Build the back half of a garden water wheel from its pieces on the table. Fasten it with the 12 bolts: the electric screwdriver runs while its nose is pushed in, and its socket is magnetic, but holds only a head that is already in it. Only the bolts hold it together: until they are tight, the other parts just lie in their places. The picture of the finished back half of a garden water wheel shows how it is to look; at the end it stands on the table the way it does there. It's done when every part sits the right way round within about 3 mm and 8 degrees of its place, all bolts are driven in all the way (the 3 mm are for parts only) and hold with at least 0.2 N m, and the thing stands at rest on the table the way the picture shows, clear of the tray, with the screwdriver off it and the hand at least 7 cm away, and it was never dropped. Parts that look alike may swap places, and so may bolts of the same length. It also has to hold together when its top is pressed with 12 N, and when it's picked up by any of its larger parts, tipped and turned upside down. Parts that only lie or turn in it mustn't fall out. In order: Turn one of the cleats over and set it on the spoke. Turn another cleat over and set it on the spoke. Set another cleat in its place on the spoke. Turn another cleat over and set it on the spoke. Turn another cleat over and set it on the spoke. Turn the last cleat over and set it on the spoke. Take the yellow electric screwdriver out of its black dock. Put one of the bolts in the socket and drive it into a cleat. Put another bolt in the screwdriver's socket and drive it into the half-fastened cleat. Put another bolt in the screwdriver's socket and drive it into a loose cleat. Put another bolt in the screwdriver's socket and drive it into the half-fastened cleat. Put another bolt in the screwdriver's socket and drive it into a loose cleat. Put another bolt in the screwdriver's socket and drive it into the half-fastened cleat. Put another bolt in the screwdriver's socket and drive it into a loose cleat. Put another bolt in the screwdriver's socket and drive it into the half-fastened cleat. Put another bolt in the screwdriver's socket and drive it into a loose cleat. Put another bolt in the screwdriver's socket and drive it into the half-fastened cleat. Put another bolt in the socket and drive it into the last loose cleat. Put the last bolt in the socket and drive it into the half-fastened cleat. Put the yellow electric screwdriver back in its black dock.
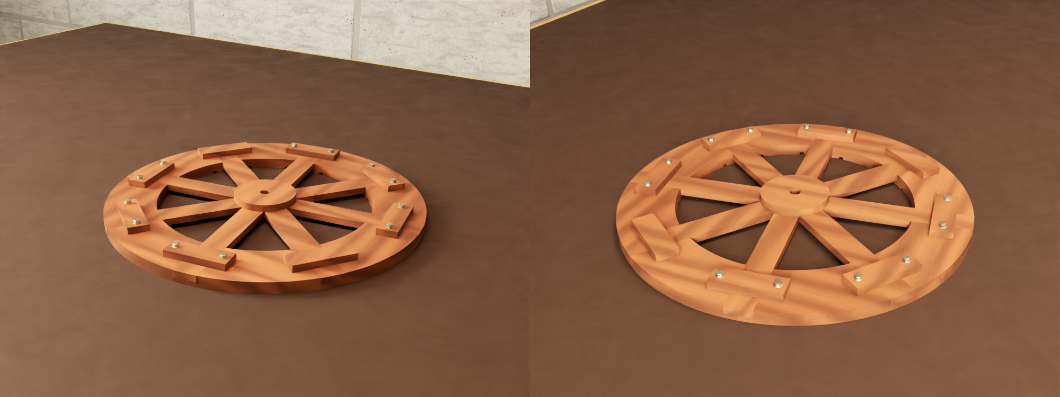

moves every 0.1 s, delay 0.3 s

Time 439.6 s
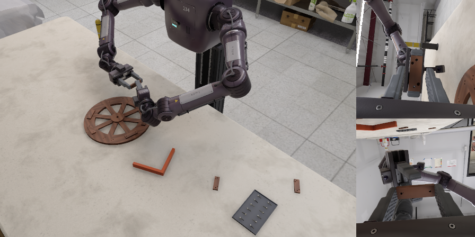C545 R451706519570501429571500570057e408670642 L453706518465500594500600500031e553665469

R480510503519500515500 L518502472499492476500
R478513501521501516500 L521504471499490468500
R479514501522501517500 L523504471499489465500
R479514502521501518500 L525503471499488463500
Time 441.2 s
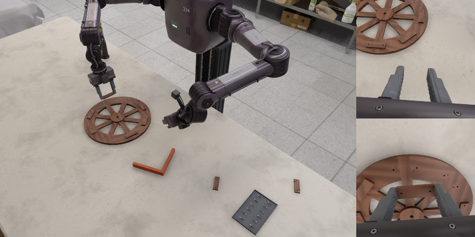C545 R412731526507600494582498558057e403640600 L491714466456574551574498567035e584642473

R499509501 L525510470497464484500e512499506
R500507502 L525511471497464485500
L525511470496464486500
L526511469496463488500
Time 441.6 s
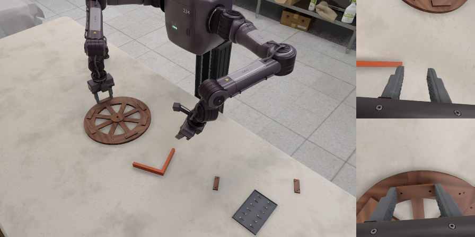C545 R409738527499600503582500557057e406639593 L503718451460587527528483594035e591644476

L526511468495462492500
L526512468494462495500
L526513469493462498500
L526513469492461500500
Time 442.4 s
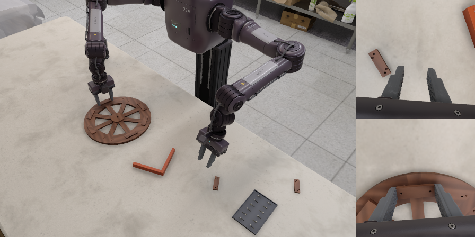C545 R409739527499600502582500557057e406639593 L526730422478595476422498562035e600646482

L509508490496487501500
L503505497498494500500
L501502501
hold
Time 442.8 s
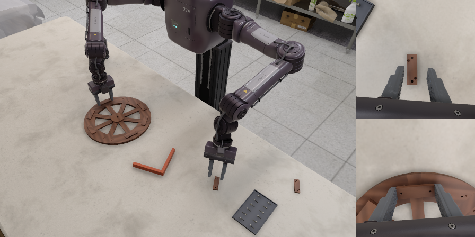C545 R409739527499600502582500557057e406639593 L535735412490592461403501526035e599647481

hold
hold
hold
hold
hold
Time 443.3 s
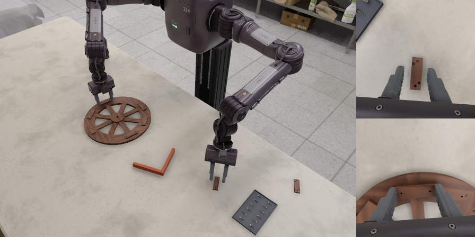C545 R409739527499600502582500557057e406639593 L535737411491591460403501523035e598647481

hold
hold
hold
hold
hold
L500499501
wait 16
R500500502499499500500 L500500501
R500501502498499499500 L499504500
R501502502498500498500 L499508500
R501502501 L498510501500500501500
L499510502
R500501502 L500508501
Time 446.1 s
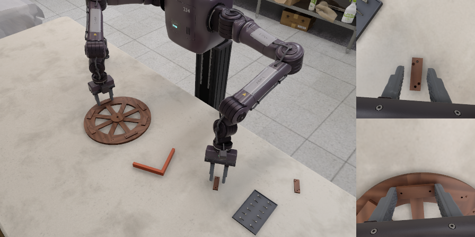C545 R409740527500600501582500557057e405640595 L535738411491591460403501523035e597647480

R500501502 L500504501
R500501501
hold
R501501501
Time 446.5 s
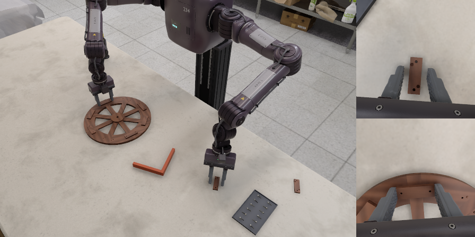C545 R409740527500600500582500557057e405640595 L535743411491591460403500523035e596648479

hold
hold
R500501502 L500499501500500500464
hold
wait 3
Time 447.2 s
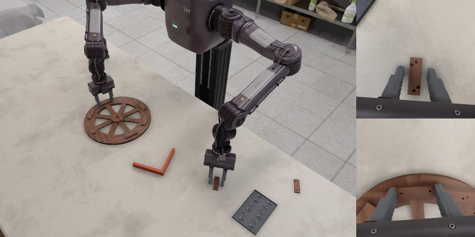C545 R409741527500600500582500557057e405640595 L535743411491591460403500523035e596648479

hold
hold
hold
hold
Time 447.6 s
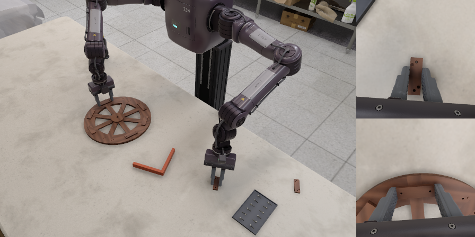C545 R409741527500600500582500557057e405640595 L535743411491591460403500523018e596648479

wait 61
R500501501500500500515
R500501501500500500509
hold
hold
hold
hold
R500499502
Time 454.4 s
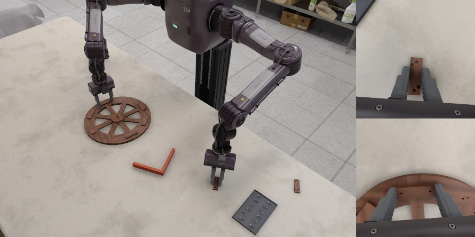C545 R409741527500600500582500557066e405640595 L535743411491591460403500523018e596648479

R500495502 L500495501
R500490501 L499490502500501500500
R502483501499502498500 L496482506501503501500
R505477502497505495509 L492477513503506502500
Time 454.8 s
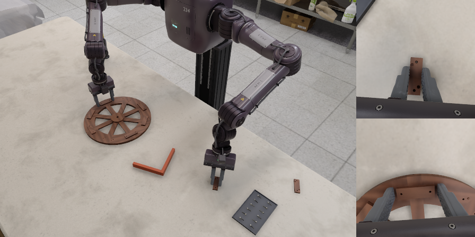C545 R409740527500600500582500557066e405640595 L535742411491591460403500523018e597648479

R512472504493510490500 L485475523507513504500
R520470506490515485500 L480475533510520506500
R523467505489518480500 L474474541512524508500
R524467504488520477500 L470475545514527509500
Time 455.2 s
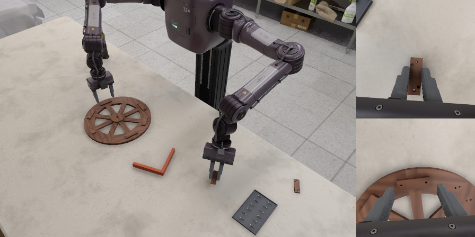C545 R412731527508600495586496550072e403637602 L531734416484593467406495534018e600646482

R525468503489520476500 L469477546514528510500
R526469503491519475500 L470479547513527511500
R527470505492518473500 L472480548512527513500
R527471506493517472500 L472480548511526516500
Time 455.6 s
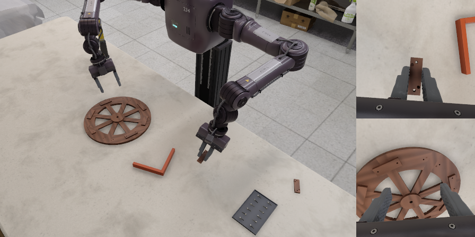C545 R422717529534590472593473526075e400641623 L518723435464593495427475564018e602646483

R526472506494515471500 L471478548510526518500
R526473505495514470500 L470476547509525520500
R526475505496512469500 L471477547509524521500
R526476505497510468500 L472478548509523522500e492498494
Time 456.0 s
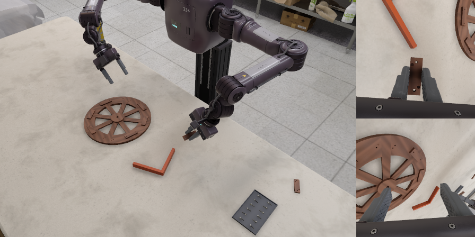C545 R434704531557567452579439508075e403648640 L506714455448581527465451580018e601646482

R525478505498509467500 L472478548508521524500
R524480506498507468500 L472478546507519526500
R521481508498505469500 L473480547507518527500
R517483507498504473500 L473481546507516528500
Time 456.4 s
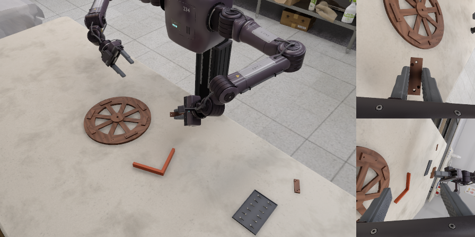C545 R445693533572534439543410500075e407653652 L493704475439557555511437577018e598645481

R512489505499503480500 L472482545507514528500e482506489
R508493503500502488500 L472483545508513529500
R504497502500501494500 L473484543508510530500
L475485541508507531500e471523488
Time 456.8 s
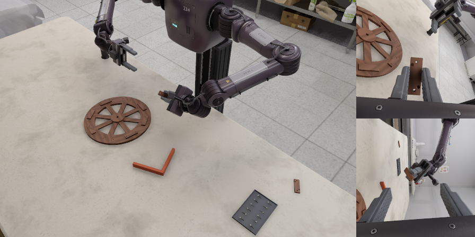C545 R453686535575504434505400500075e410656658 L481696495439525575554444563018e593648477

L477484540509505531500
L478484540509504531500
L478488537509504529500
L481492532508503525500
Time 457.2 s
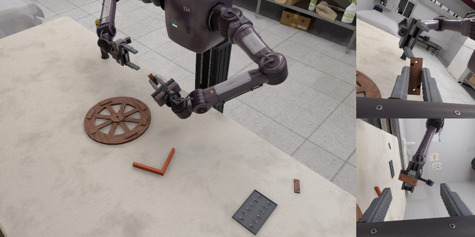C545 R453686536575500434500400500075e411657658 L470690511445494584580466550018e584653473

L487495523506502518500
L493496514504501510500
L498498506502500504500
hold
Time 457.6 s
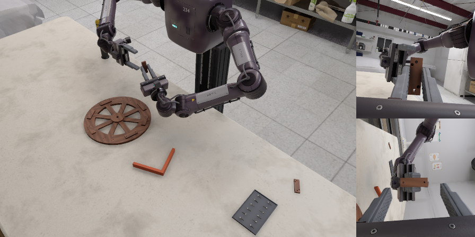C545 R453686536575500434500400500075e411658658 L461685526460462584591497542018e565672472

hold
L501499500
hold
hold
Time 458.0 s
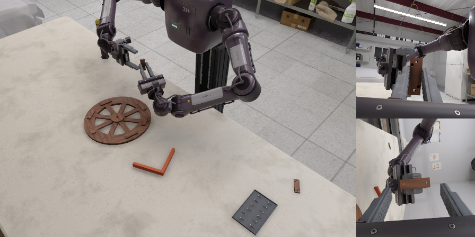C545 R453686536575500434500400500075e411658658 L460684528462459583591500542018e563674473

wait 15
R503500499
R507500495
R512500491 L501499501500500501500
R516500487e493506485
R516500487 Le498499499
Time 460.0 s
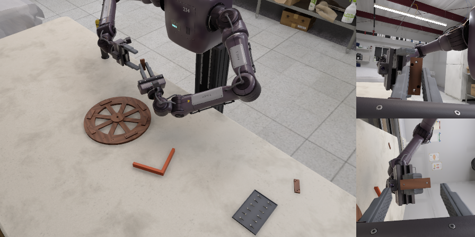C545 R454686535575500434500400500075e411658658 L460684528462459583591500542018e563674473

R511500491500500500500
R507500496
hold
hold
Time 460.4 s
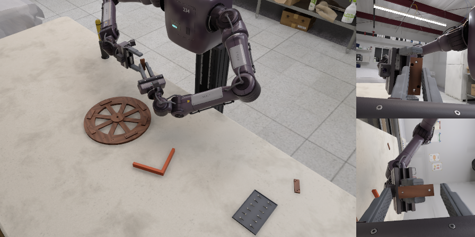C545 R460686529575500434499400500075e408660652 L460684528462459583591500542018e563673472

R500499501500500500460
R501499500500500500460
R501500500500500500460
R501500501500500500460
R501500501500500500490
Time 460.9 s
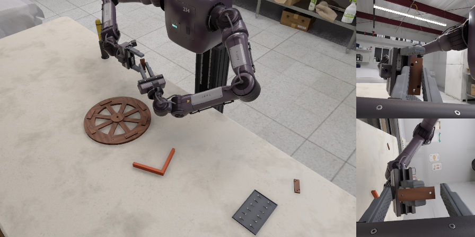C545 R461686529575499434499400500075e408660652 L460684528462459583591500542018e563674472

R501500501500500500490
R501500501500500500490
hold
L501499500
hold
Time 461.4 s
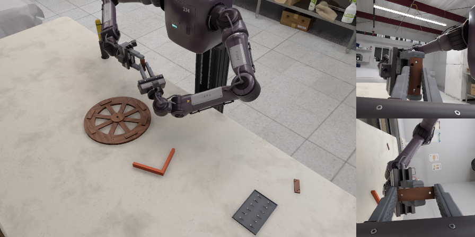C545 R461686529575499434499400500057e408660651 L460684528462459583591500542018e563674472

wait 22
L501499500500500500515
L501499500500500500513
hold
hold
hold
hold
R500498502 L502501500
R499497505 L503502497
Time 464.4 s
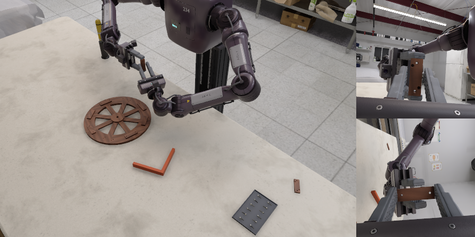C545 R461686529575499434499400500057e408660652 L460684528462459583591500542031e563673472

R496497505503501499500 L505504492
R493498502508503498500 L508507485
R489501492516505496500 L512510479499500498504
R486506480525508493500 L517510476498499494500
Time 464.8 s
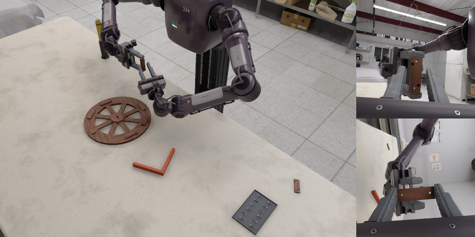C545 R461686530575499434499400500057e408660653 L460685527462459583591500542031e563674472

R484510471531511491500 L525511473497498489500
R483514467533513491500 L533510473495498483500
R483516467533515491500 L538508473494498479500
R482517467532518491500 L540505473493497477500
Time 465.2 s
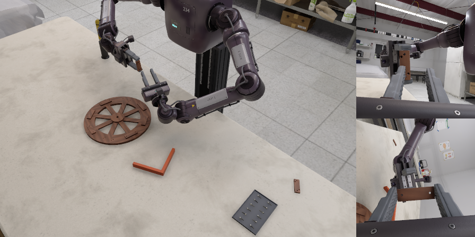C545 R455688525569514429489405471057e407659650 L467689517458464583590495543031e572670473

R482518468530520490500 L539505473493497477500
R482519469528522490500 L539506472493497477500
R481521469527523491500 L539508471493497477500
R481523467526525491500 L541509470493495477500
